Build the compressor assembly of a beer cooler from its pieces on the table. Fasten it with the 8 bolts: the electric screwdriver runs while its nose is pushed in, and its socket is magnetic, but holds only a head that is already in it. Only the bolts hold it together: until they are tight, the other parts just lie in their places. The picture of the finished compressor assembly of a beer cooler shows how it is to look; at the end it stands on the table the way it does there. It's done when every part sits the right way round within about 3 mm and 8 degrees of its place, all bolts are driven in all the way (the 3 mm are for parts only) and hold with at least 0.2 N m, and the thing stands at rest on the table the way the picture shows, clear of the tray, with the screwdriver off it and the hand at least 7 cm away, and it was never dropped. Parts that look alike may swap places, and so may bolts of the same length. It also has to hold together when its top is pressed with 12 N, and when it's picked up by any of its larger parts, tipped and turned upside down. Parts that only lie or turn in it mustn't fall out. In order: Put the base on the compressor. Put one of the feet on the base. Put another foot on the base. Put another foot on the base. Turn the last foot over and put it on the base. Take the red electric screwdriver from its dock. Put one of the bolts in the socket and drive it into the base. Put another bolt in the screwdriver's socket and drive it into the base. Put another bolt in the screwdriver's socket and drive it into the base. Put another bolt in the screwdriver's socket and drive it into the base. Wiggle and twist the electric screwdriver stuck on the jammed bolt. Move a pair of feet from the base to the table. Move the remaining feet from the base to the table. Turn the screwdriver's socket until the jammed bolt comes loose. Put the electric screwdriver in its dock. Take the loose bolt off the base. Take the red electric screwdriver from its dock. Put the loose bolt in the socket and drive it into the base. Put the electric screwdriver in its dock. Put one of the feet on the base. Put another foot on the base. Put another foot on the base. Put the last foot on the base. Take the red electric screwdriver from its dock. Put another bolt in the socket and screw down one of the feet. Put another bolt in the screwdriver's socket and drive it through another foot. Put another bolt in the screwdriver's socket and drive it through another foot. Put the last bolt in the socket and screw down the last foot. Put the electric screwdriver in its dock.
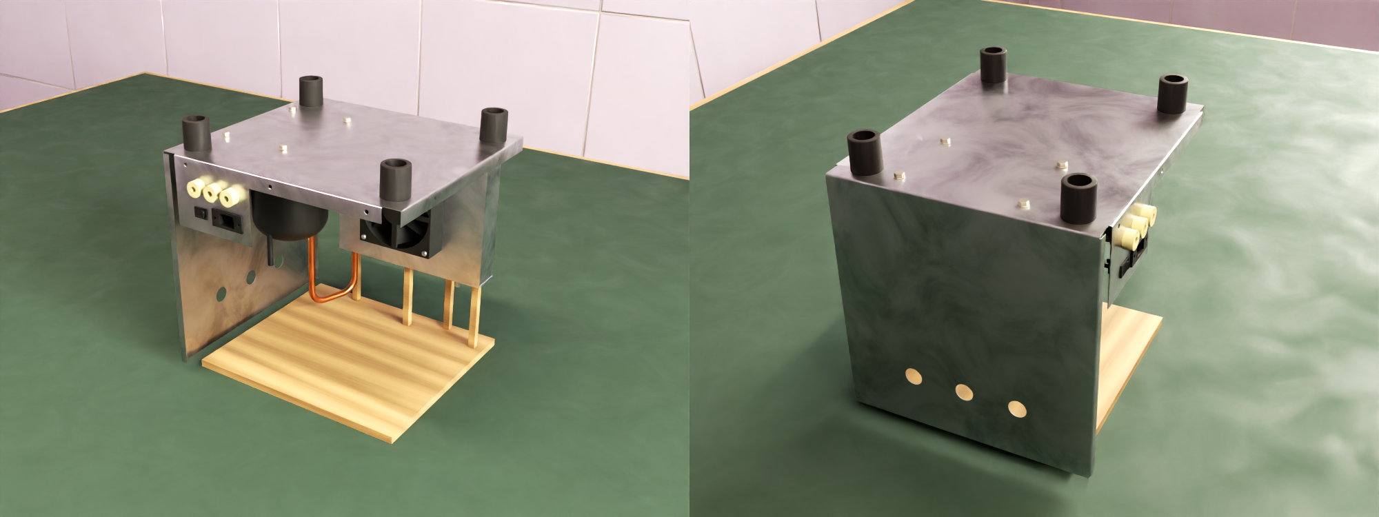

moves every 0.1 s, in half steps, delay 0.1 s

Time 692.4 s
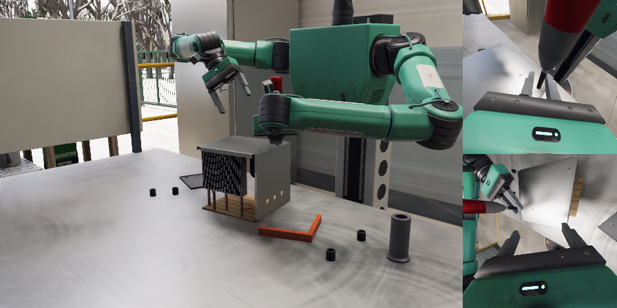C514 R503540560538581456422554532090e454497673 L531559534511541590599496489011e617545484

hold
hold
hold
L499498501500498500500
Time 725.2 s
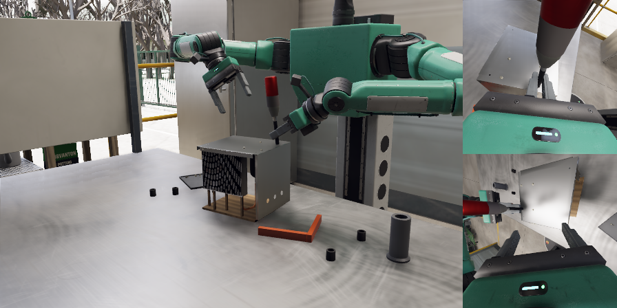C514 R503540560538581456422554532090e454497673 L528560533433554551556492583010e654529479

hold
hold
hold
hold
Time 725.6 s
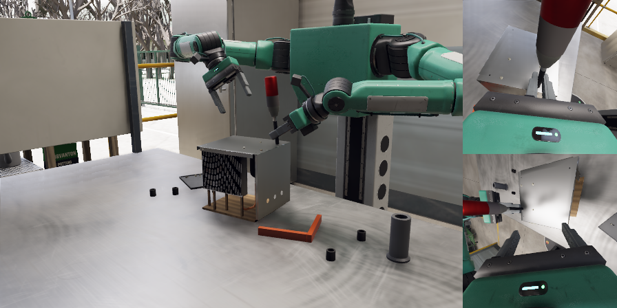C514 R503540560538581456422554532090e454497673 L528560533432553551556492583010e654529479

hold
hold
hold
hold
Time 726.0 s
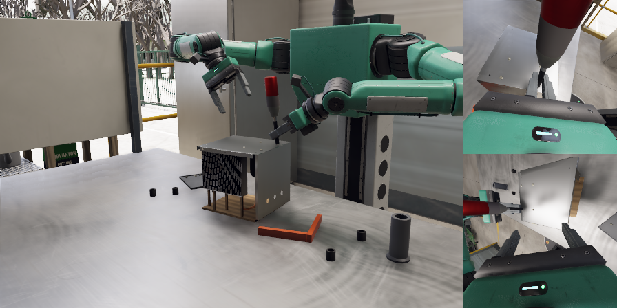C514 R503540560538581456422554532090e454497673 L528560533433554551556492583010e654529479

hold
hold
hold
hold
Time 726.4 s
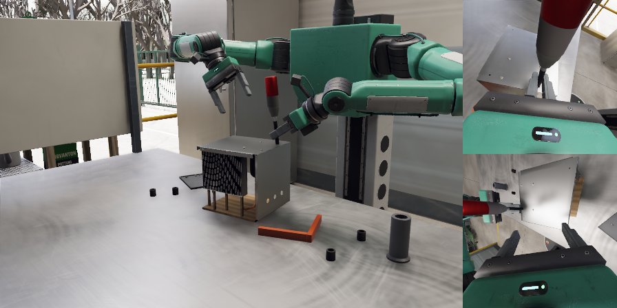C514 R503540560538581456422554532090e454497673 L528560533432554551555492583010e654529479

hold
hold
hold
hold
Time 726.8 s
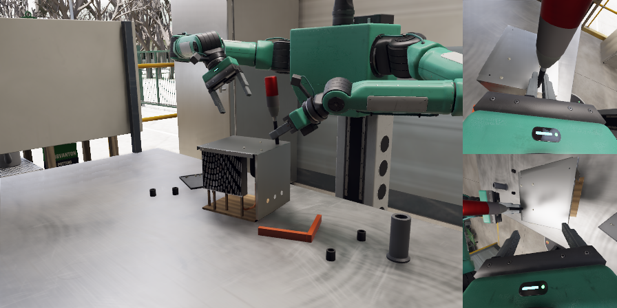C514 R503540560538581456422554532090e454497673 L528560533433554551556491583010e654529479

hold
hold
hold
hold
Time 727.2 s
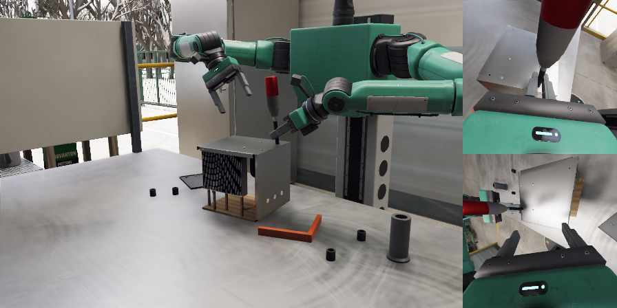C514 R503540560538581456422554532090e454497673 L528560533433554551556491583010e654529479

hold
hold
hold
hold
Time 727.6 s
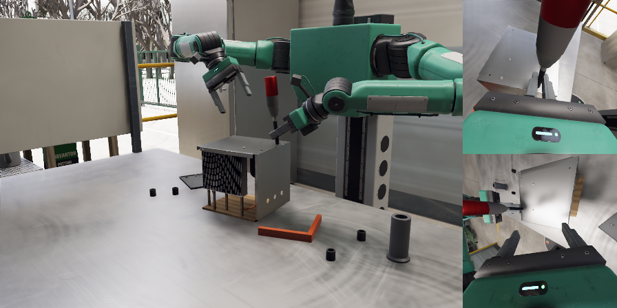C514 R503540560538581456422554532090e454497673 L528560533432554551555492583010e654529479

hold
hold
hold
hold
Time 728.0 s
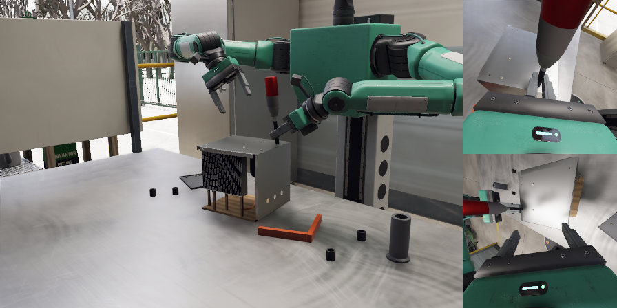C514 R504540560538581456422554532090e454497673 L528560533433554551556492583010e654529479

hold
hold
hold
hold
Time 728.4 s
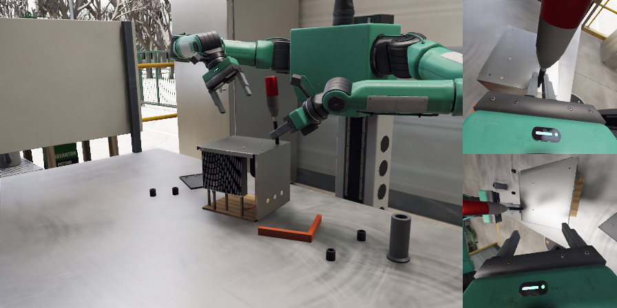C514 R503540560538581456422554532090e454497673 L528560533433554551556492583010e654529479

hold
hold
hold
hold
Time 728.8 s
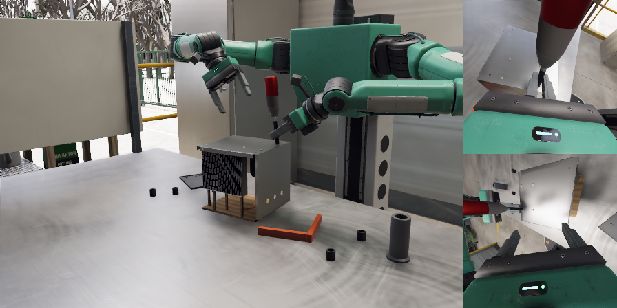C514 R503540560538581456422554532090e454497673 L528560533433554551556492583010e654529479

hold
hold
hold
hold
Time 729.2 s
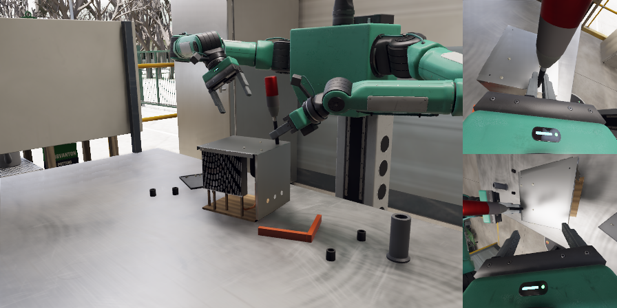C514 R503540560538581456422554532090e454497673 L528560533433554551556491583010e654529479

hold
hold
hold
hold
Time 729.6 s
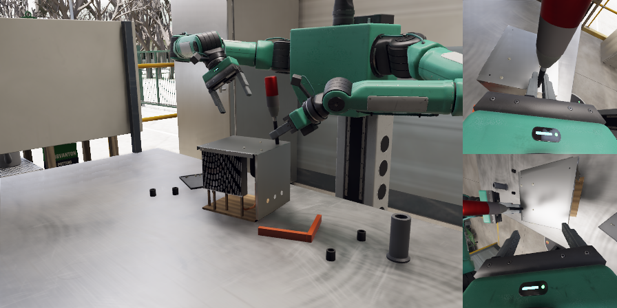C514 R503540560538581456422554532090e454497673 L528560533433554551556492583010e654529479

hold
hold
hold
hold
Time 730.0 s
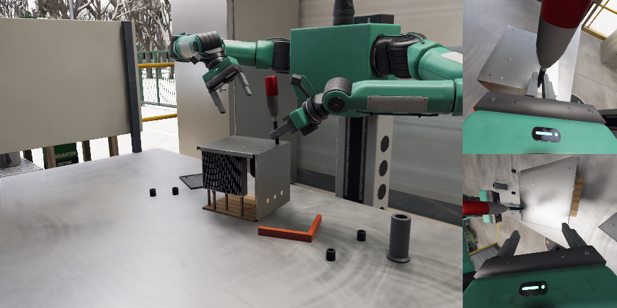C514 R503540560538581456422554532090e454497673 L528560533433554551556492583010e654529479

hold
hold
hold
hold
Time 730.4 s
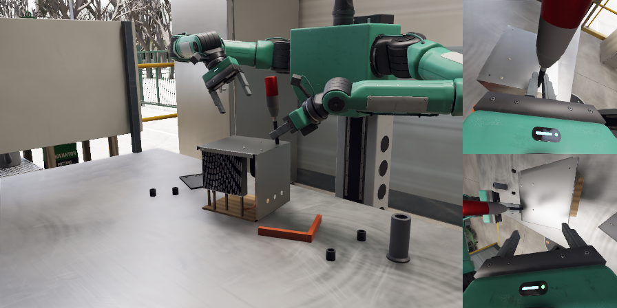C514 R503540560538581456422554532090e454497673 L528560533433554551556492583010e654529479

hold
hold
hold
hold
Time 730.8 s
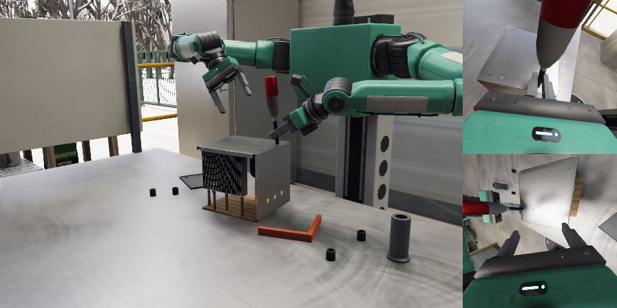C514 R503540560538581456422554532090e454497673 L528560533432554551556492583010e654529479

hold
hold
hold
hold
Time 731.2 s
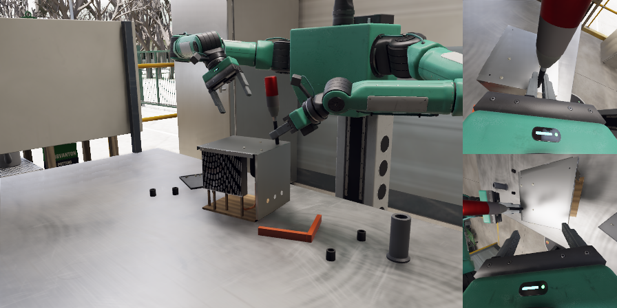C514 R503540560538581456422554532090e454497673 L528560533433554551556491583010e654529479

hold
hold
hold
hold
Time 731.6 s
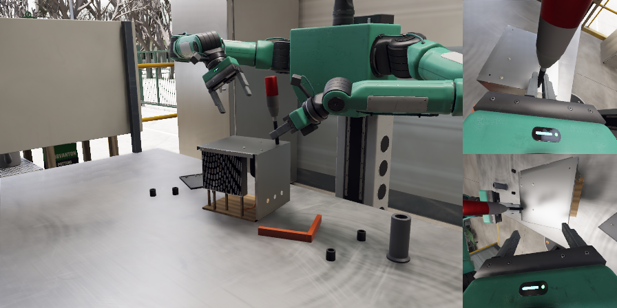C514 R503540560538581456422554532090e454497673 L528560533433554551556492583010e654529479

hold
hold
hold
hold
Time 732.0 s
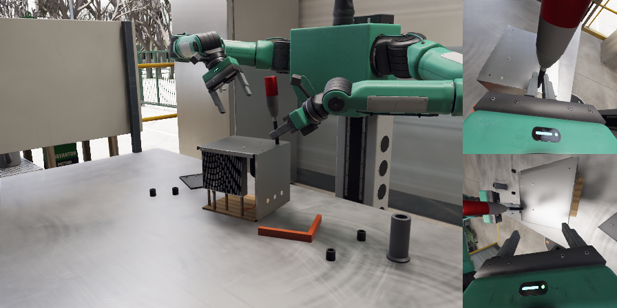C514 R503540560538581456422554532090e454497673 L528560533433554551556492583010e654529479

hold
hold
L494500500500500500520
hold
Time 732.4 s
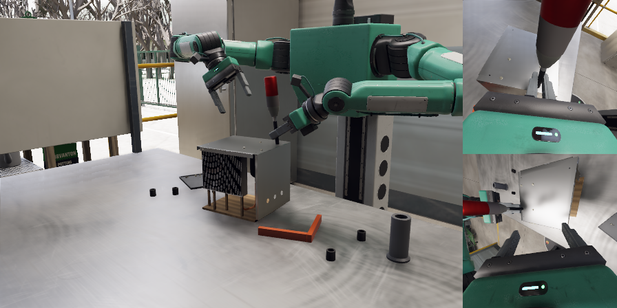C514 R503540560538581456422554532090e454497673 L528560533432554550555492583023e654529479

hold
L503498503
L507496502
R503498500499498501500 L507494499
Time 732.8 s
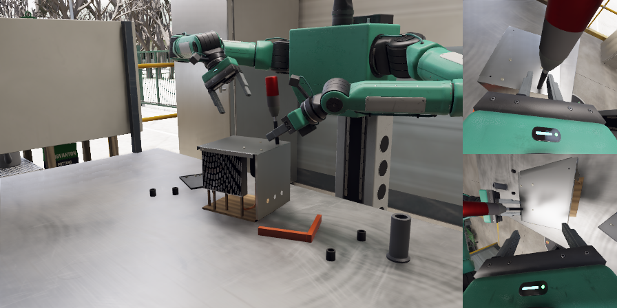C514 R503540560538581456422554532090e454497673 L527560533432553551555492583030e654529479

R503500500497494505500 L509492495
R503500500495488510500 L516486488
R503500500494484514500 L525480483
R504502499492480518500 L532474479
